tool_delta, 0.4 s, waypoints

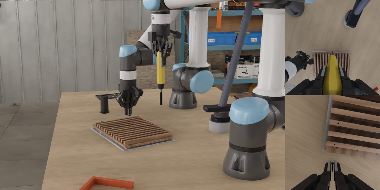R -68 489 1778, 0 100 -1, -78 -1 -63, 6. L 76 236 1638, 2 100 1, 50 0 -86, 29. Camera 539, 0 23 97, 100 0 0

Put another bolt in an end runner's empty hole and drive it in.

R451484478500501469494 L500500499500500500491
